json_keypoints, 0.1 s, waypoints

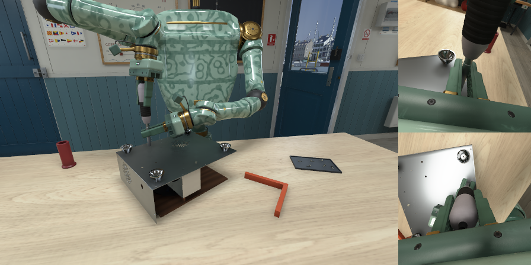R 395 -210 255, 11 -15 -98, -80 -61 0, 31. L 394 -216 152, 7 -96 -25, -100 -7 0, 10. Base. Camera 980 -120 364, -93 13 -35, 14 99 -1
{"right": {"points": [381.8, -192.5, 372.9, 415.2, -194.8, 254.9, 374.8, -225.6, 255.0]}, "left": {"points": [385.5, -100.1, 182.5, 379.2, -216.9, 152.2, 408.6, -214.8, 152.2]}, "base": [0.0, 0.0, 0.000]}

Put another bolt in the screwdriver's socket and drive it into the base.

{"right": {"points": [381.6, -192.4, 371.5, 411.8, -197.9, 253.7, 379.0, -222.9, 253.7]}, "left": {"points": [386.2, -99.9, 182.2, 383.4, -216.4, 151.9, 403.4, -215.2, 152.1]}}
